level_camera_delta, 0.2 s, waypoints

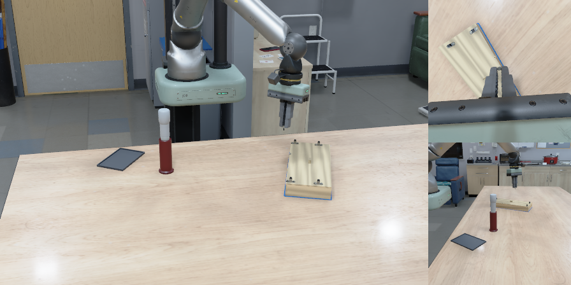R 208 585 1515, -6 100 -8, -83 -1 56, 6. Base. Camera 771, 0 39 92, 100 0 0

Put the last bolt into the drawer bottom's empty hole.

R513543495495503503494
